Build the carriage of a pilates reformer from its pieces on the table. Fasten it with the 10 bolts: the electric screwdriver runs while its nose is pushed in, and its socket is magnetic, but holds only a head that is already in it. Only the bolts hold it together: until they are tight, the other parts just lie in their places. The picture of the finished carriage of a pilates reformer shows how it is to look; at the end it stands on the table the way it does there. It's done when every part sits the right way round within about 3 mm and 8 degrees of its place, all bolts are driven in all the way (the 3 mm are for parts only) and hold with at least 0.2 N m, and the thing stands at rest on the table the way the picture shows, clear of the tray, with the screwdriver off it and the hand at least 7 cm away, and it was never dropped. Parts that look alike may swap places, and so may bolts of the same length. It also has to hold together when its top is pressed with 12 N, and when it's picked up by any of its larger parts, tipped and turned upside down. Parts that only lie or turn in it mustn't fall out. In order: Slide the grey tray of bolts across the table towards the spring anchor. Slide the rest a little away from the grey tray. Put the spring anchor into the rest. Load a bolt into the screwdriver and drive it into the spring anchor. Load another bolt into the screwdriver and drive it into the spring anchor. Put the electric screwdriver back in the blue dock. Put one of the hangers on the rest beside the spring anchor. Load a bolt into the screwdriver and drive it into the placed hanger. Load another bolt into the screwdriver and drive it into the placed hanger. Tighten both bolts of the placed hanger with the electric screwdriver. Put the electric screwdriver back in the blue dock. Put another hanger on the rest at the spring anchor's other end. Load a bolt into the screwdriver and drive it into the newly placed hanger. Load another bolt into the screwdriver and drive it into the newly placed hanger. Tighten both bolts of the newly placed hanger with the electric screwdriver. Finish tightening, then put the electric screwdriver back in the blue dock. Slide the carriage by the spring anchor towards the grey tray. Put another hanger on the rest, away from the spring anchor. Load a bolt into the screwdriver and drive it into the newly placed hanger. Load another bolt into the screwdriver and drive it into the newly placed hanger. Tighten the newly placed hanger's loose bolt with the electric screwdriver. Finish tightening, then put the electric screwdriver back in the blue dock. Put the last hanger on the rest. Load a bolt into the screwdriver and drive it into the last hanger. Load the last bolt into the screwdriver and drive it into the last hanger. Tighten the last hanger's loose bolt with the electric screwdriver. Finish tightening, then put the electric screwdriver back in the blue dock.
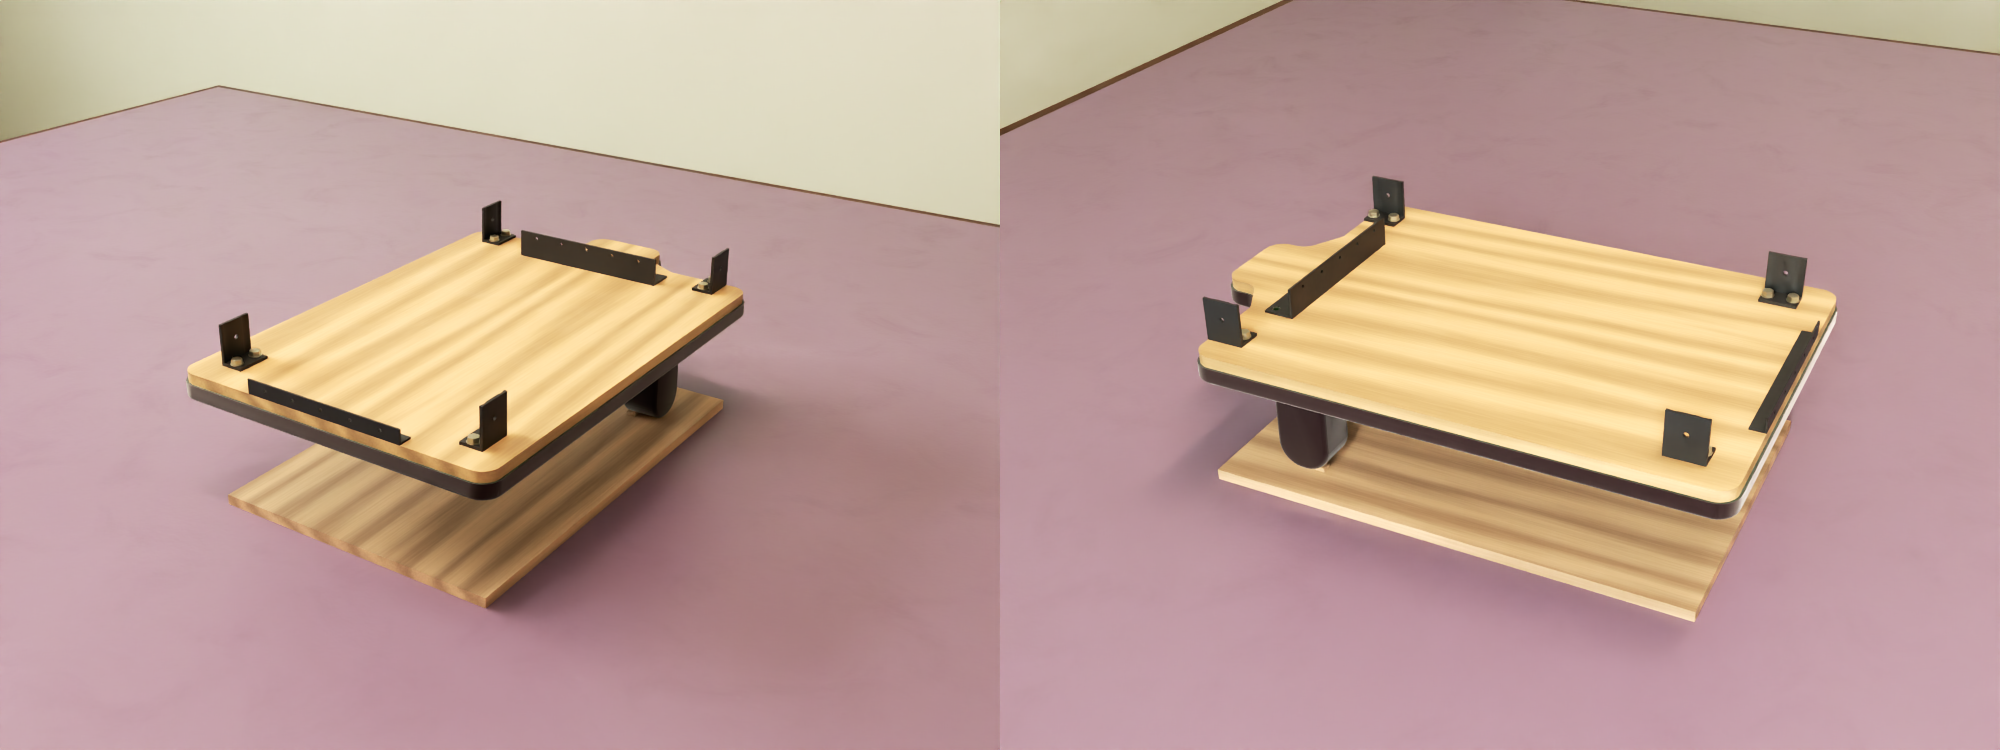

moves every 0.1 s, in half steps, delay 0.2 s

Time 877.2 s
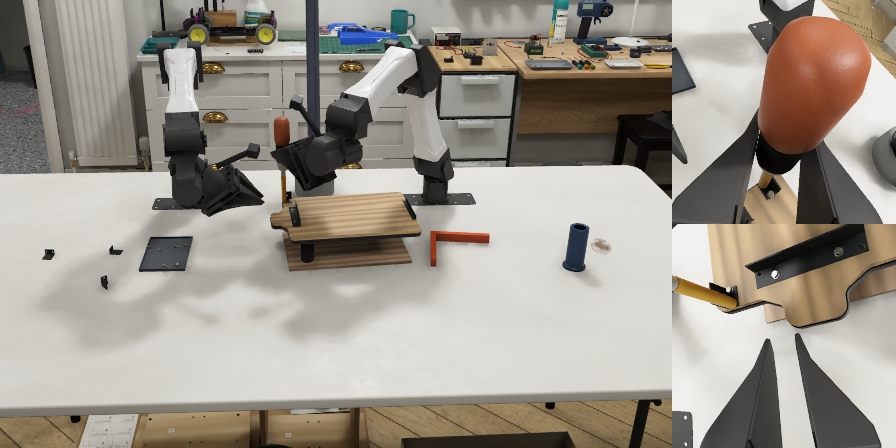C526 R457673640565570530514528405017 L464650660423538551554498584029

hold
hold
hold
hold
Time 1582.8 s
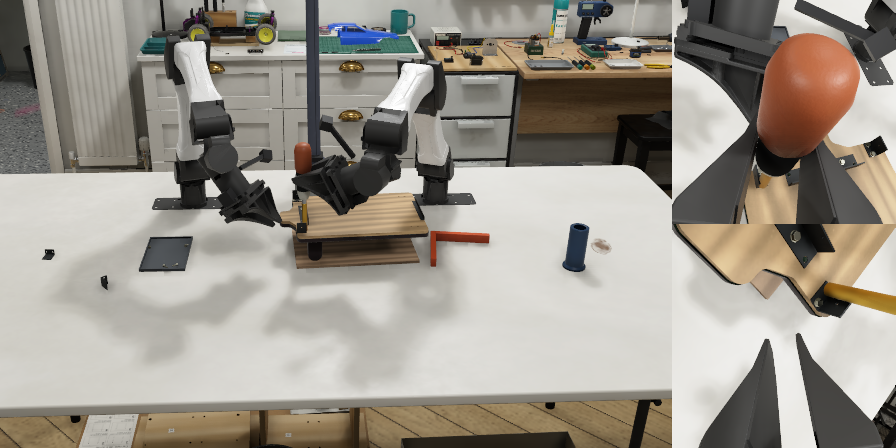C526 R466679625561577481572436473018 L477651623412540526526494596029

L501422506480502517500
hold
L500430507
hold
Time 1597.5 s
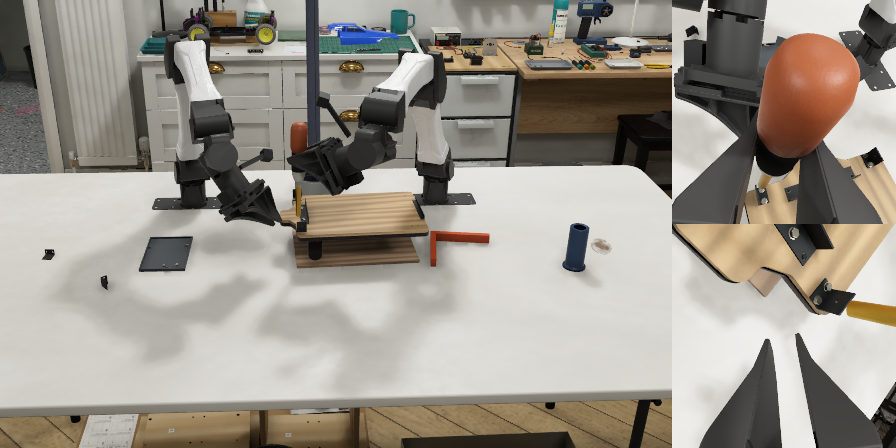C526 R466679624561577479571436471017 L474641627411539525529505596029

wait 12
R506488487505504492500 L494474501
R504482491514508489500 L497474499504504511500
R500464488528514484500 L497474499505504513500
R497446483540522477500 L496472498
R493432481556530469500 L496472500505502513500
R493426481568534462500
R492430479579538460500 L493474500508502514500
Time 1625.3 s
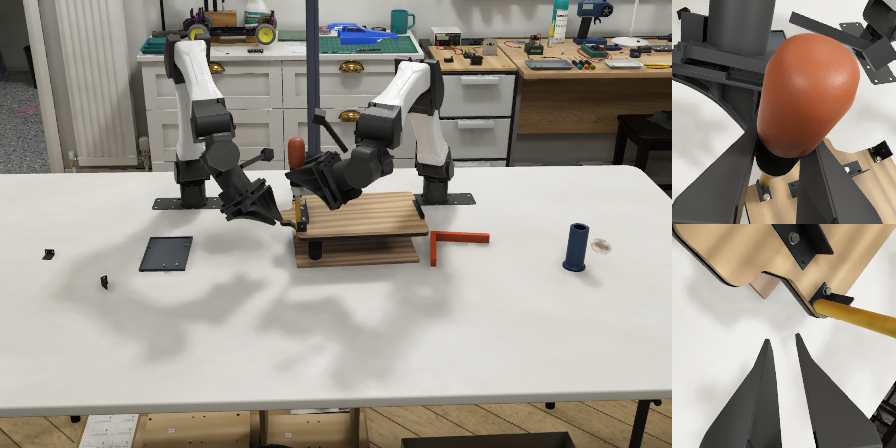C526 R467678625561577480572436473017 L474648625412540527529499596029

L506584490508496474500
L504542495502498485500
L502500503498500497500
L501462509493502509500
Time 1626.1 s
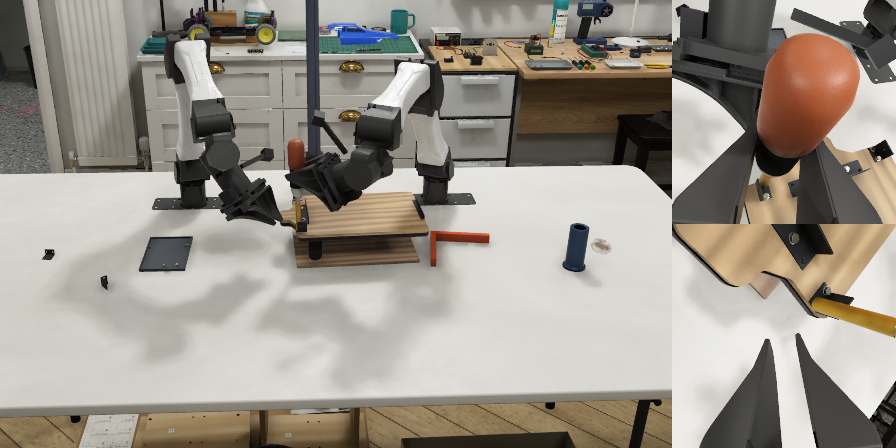C526 R467678625561577480572436473017 L474649624413540527529499596029

hold
hold
hold
hold
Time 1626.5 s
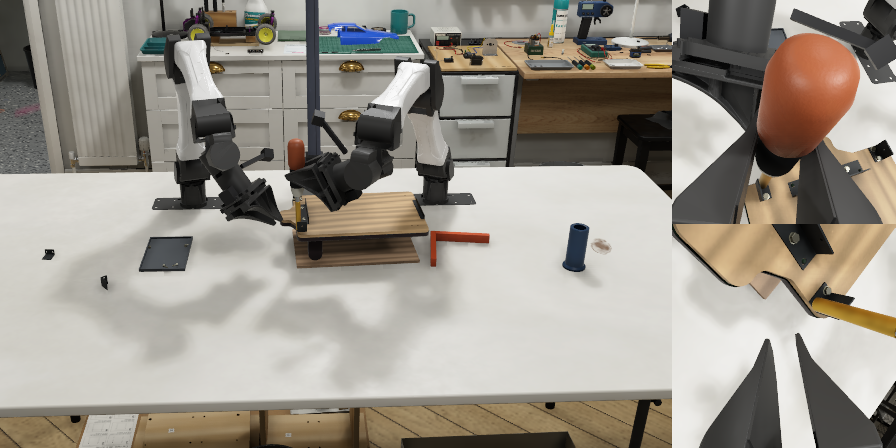C526 R467678625561577480572436473017 L474648624413540527529499596029

hold
hold
hold
hold
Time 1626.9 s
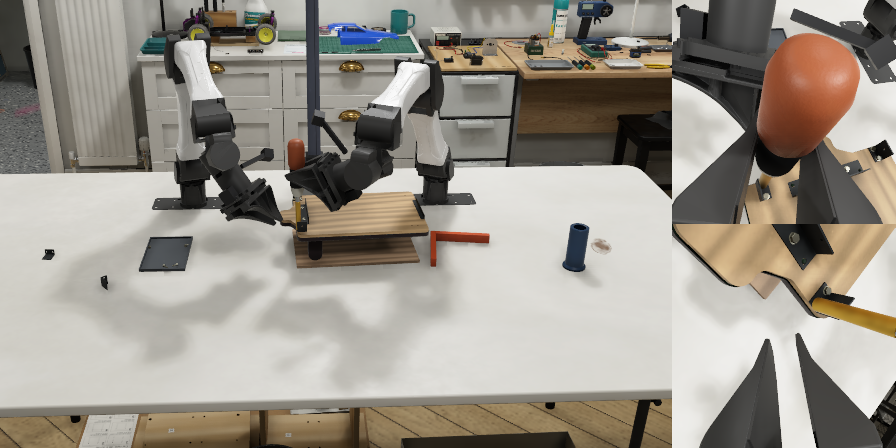C526 R467678625561577480572436473017 L474648624413540527529499596029

hold
hold
hold
hold
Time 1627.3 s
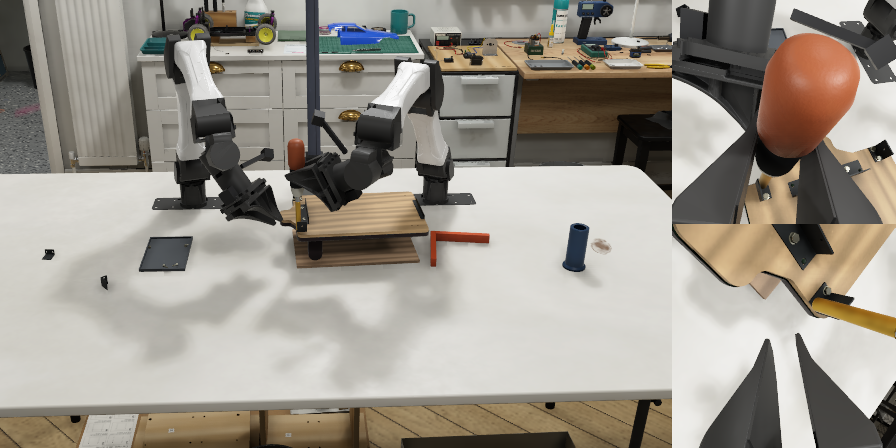C526 R467678625561577480572436473017 L474648624413540527529499596029

hold
hold
hold
hold
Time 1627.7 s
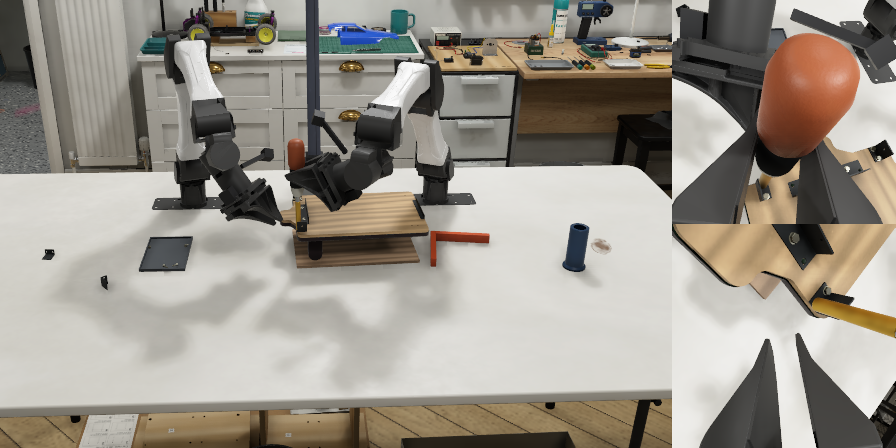C526 R467678625561577480572436473017 L474648624413540527529499596029

hold
hold
hold
hold
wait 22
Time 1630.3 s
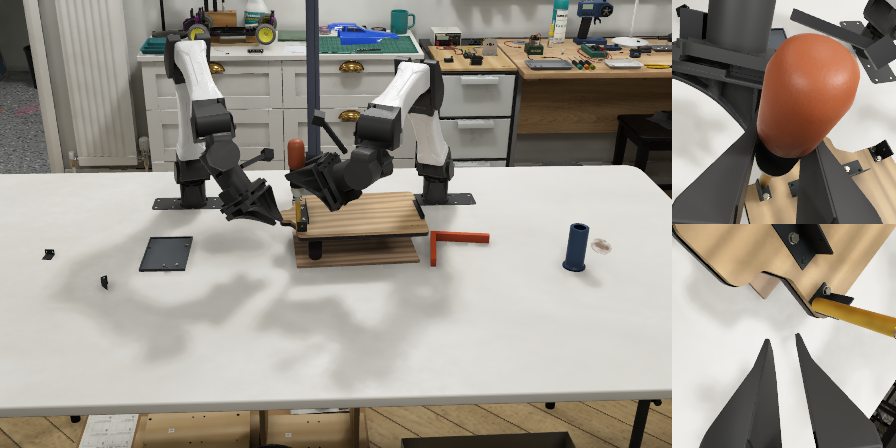C526 R467678625561577480572436473017 L474648624413540527529499596029

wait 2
L502452511493502511500
L500506500499500498500
L501560490507498484500
L502588487512496477500
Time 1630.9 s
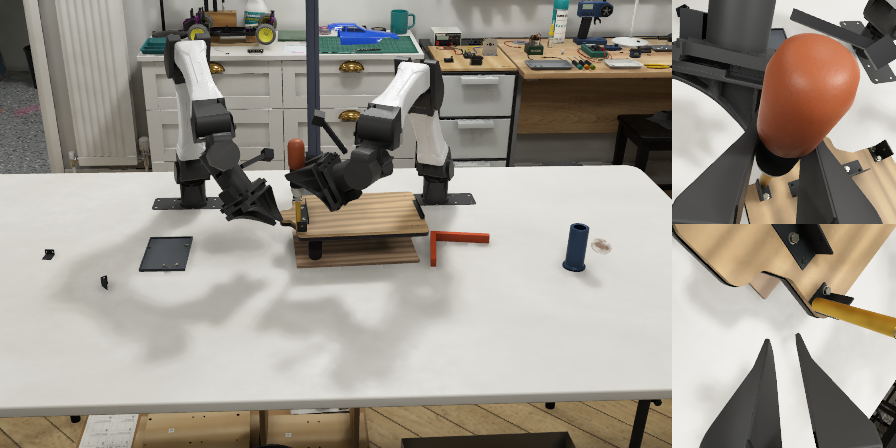C526 R467678625561577480572436473017 L474648624413540527529499596029

L503602486513496471500
L503602486
L504580491509498476500
L505502501500500496500
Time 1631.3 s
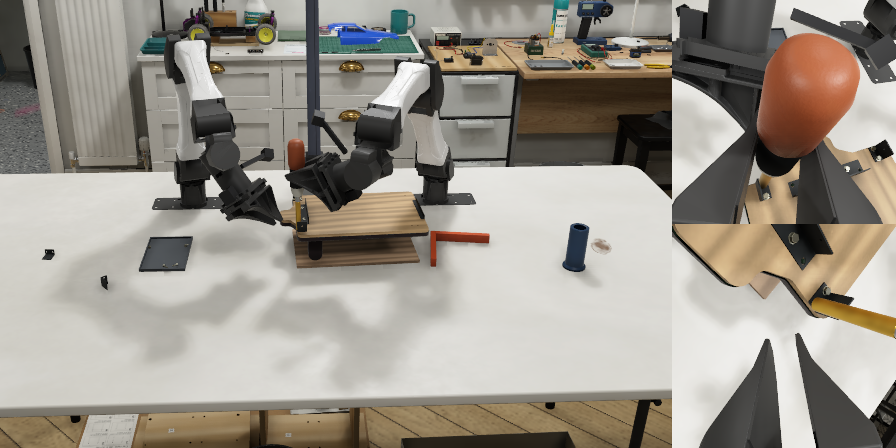C526 R467678625561577480572436473017 L474650624413541527529498596029

L504436511489502513500
L505422516489502516500
L503424517486502515500
hold
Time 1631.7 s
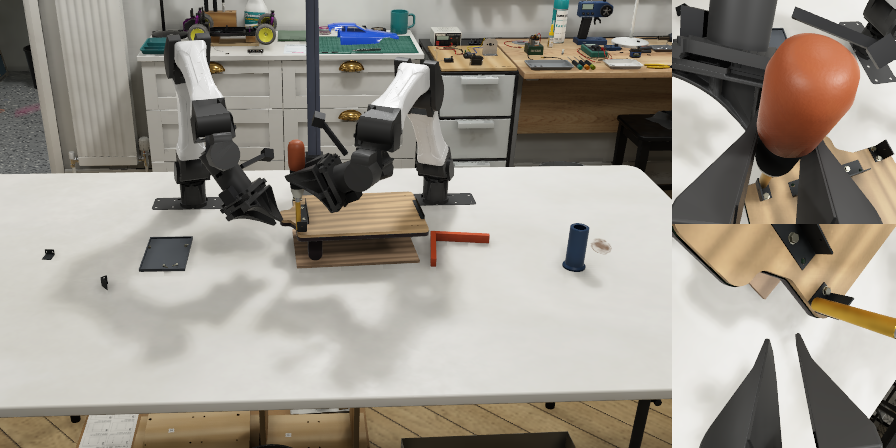C526 R467678625561577480572436473017 L474649624412540527529498596029

hold
hold
hold
hold
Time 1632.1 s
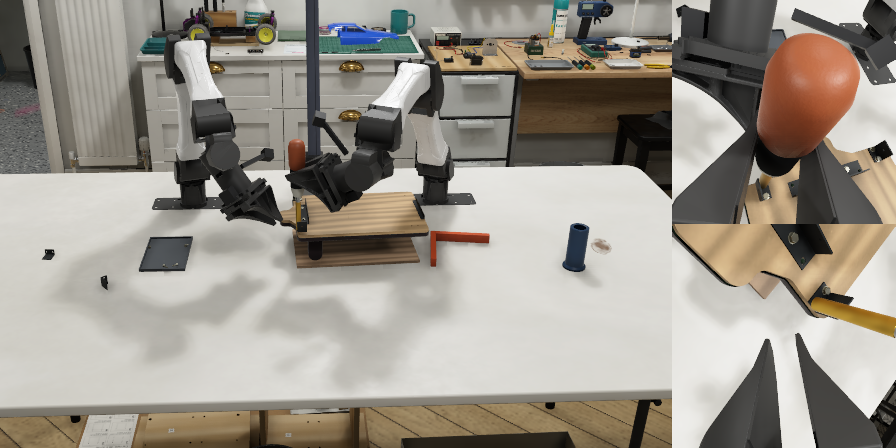C526 R467678625561577480572436473017 L474648624412539527529498596029

hold
hold
hold
hold
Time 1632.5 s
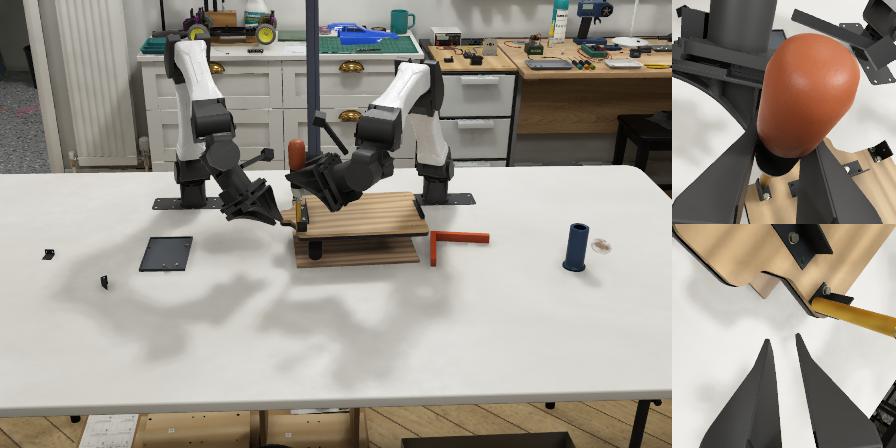C526 R467678625561577480572436473017 L474648624412539527529498596029

hold
hold
hold
hold
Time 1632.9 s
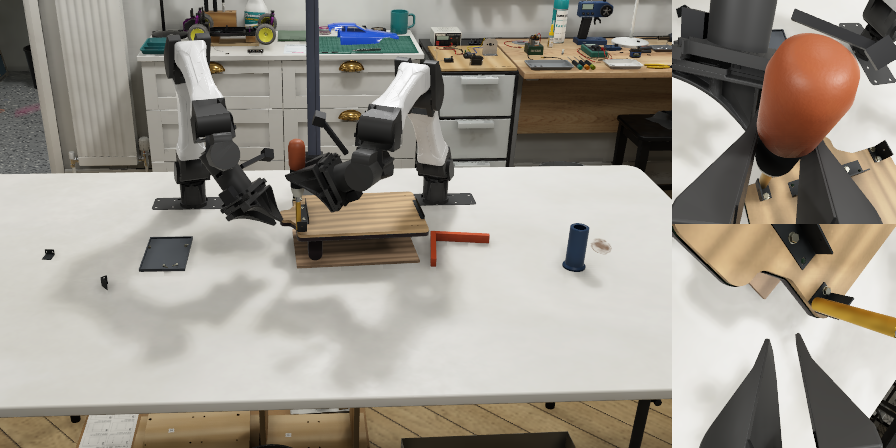C526 R467678625561577480572436473017 L474648624412539527529498596029

hold
L502458511491502508500
L502518499499500494500
L502568492507498480500
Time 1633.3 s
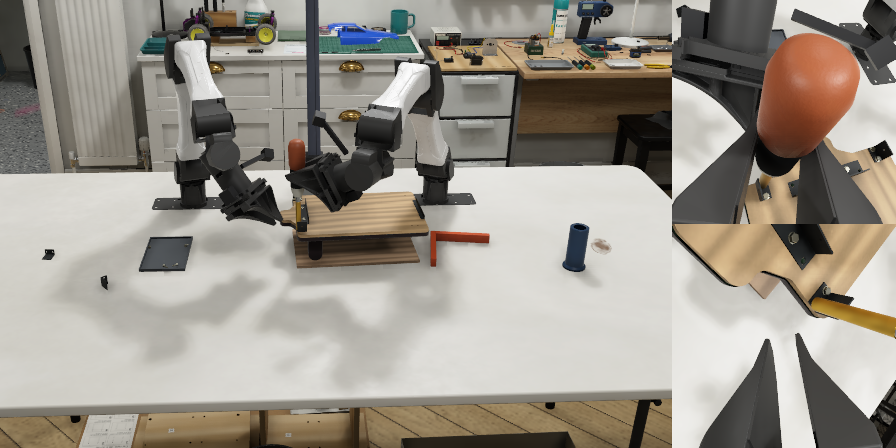C526 R467678625561577480572436473017 L474648624412539527529498596029

L503594489510496473500
L505606488512496470500
L505604488512496470500
L506570494507498477500
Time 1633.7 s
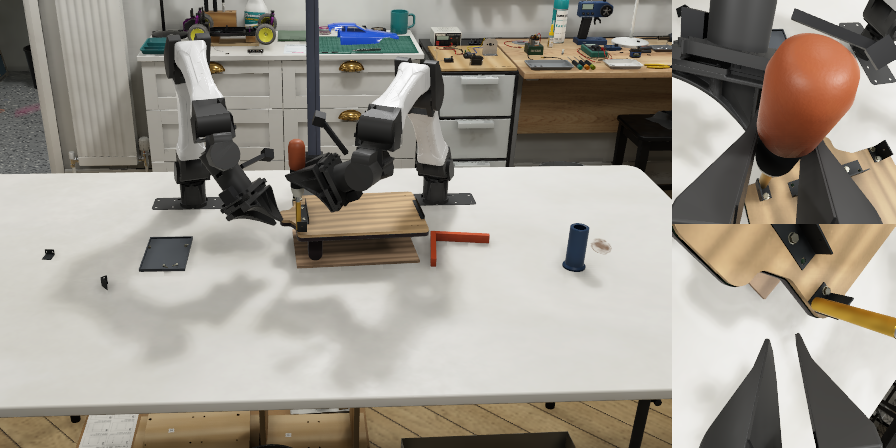C526 R467678625561577480572436473017 L474649624413540527529498596029

L504486507496500500500
L502430515488502514500
L501420518484502516500
L501424518
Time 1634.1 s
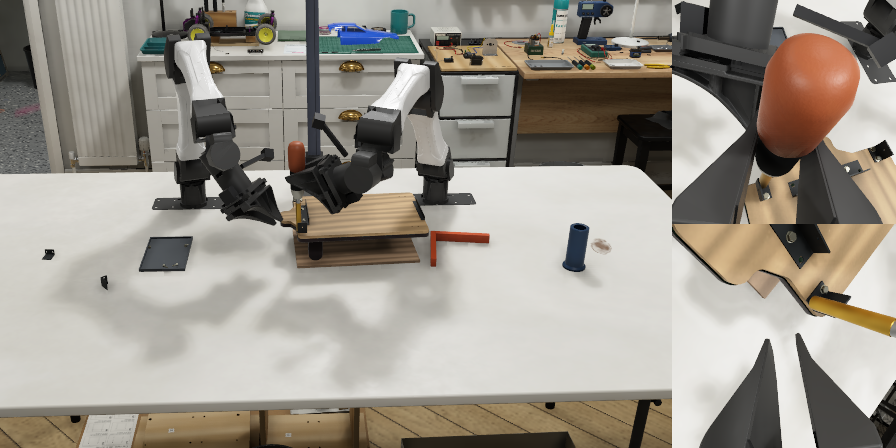C526 R467678625561577480572436473017 L474650624413541528529497596029

hold
L502430515
hold
L502432515
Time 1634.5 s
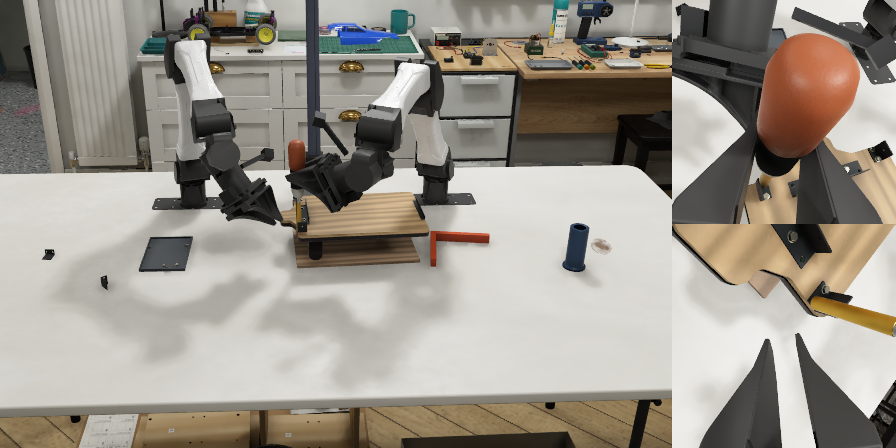C526 R467678625561577480572436473017 L474648624412540527529498596029

hold
hold
hold
hold
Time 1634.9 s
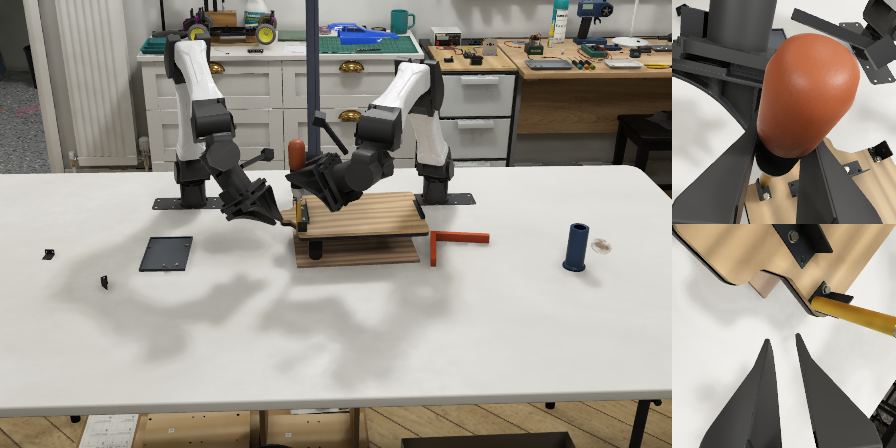C526 R467678625561577480572436473017 L474648624412540527529498596029

hold
hold
hold
hold
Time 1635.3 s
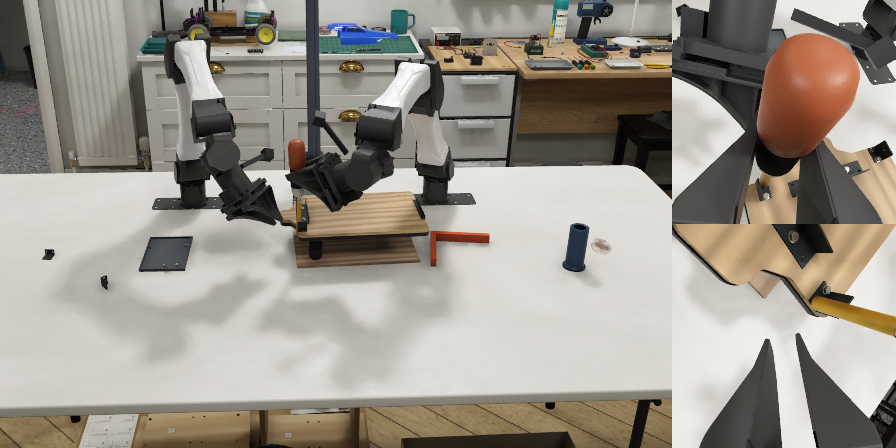C526 R467678625561577480572436473017 L474648624412540527529498596029

hold
hold
L501462509491502508500
L501524497500500493500
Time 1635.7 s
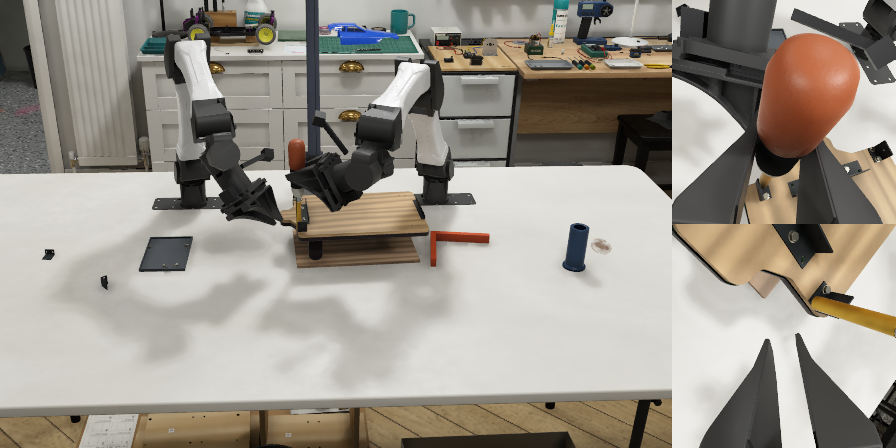C526 R467678625561577480572436473017 L474648624412540527529498596029

L500570488507498480500
L503596486510496473500
L505606485511496468500
L505604485
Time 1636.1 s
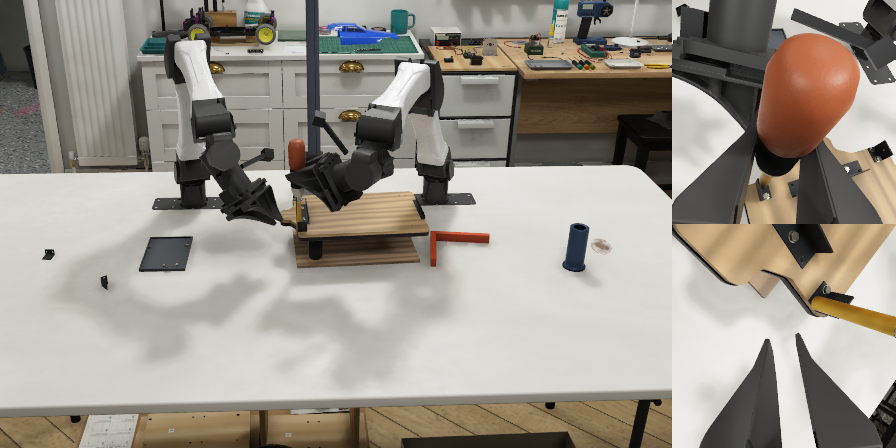C526 R467678625561577480572436473017 L474649624413540527529498596029

L503560493505498481500
L503478505492502502500
L504428514486502515500
L503420517484502516500
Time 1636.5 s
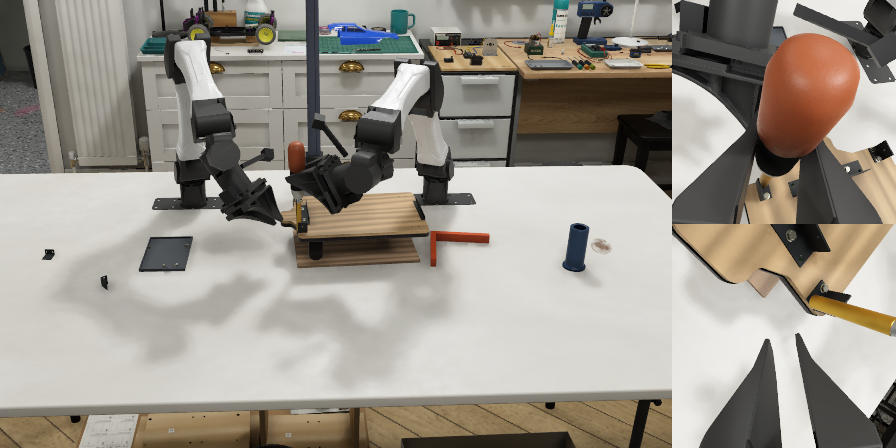C526 R467678625561577480572436473017 L474651624413541528529496596029

L503422517484502516500
hold
L502430515
hold
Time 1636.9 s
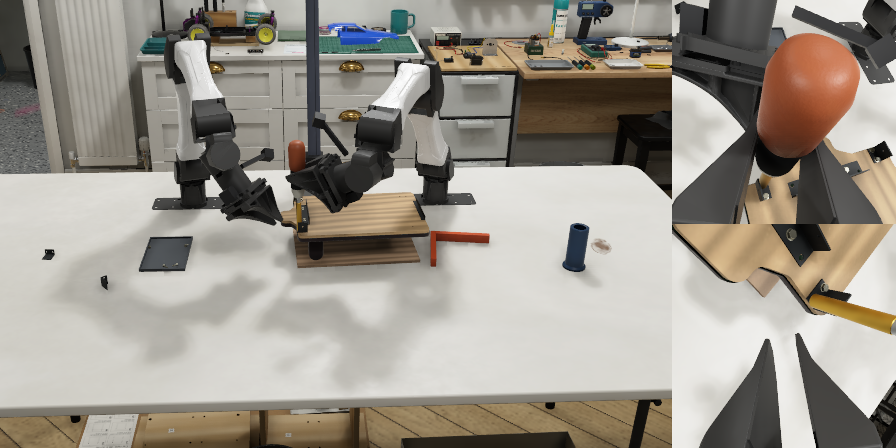C526 R467678625561577480572436473017 L474649624413540528529497596029

hold
hold
hold
hold
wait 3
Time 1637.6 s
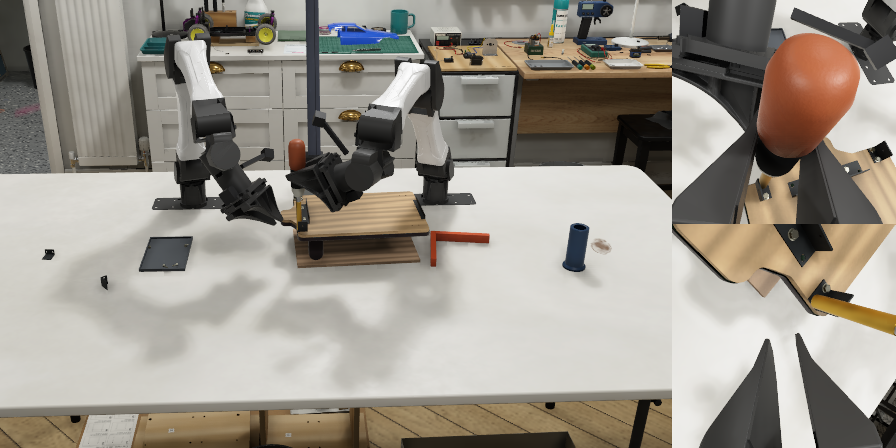C526 R467678625561577480572436473017 L474649624413540528529498596029

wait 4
L502450511488502512500
L499504503496500498500
L499558494504498484500
L501588490508498474500
L502608487511496468500
L503608486511496468500
L502586492508498474500
L498504504497500495500
L495434515487502513500
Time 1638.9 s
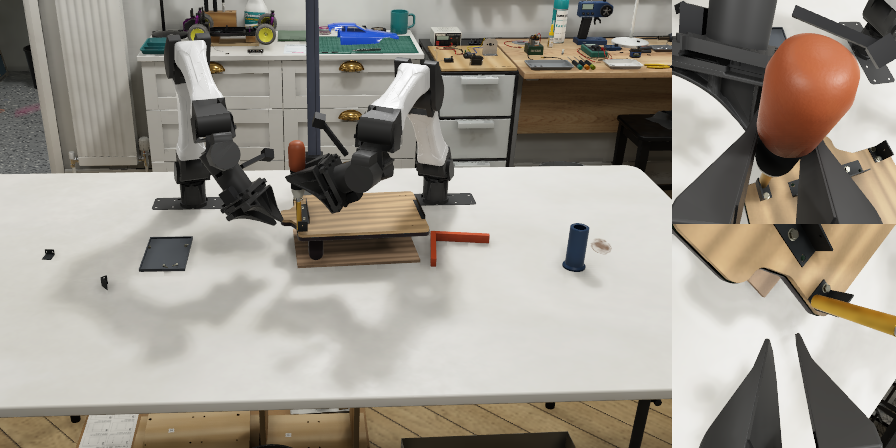C526 R467678625561577480572436473017 L474651624413541528529496596029

L496418516484502516500
L496420516482502517500
hold
L498428515
